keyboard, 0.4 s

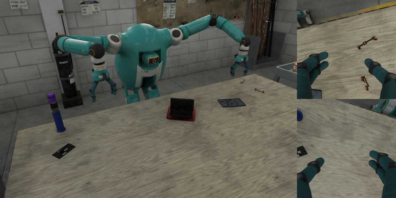R -248 480 951, 0 100 0, 74 0 67, 99, tips 0 -59 145, 12 58 147, -12 58 147. L 661 575 1437, -2 100 -3, 99 2 16, 80, tips 0 49 146, 12 -48 147, -12 -48 147. Base. Camera 664, -1 47 88, 100 3 0

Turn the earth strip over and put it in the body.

L> d47 f17 w34 i1 q22
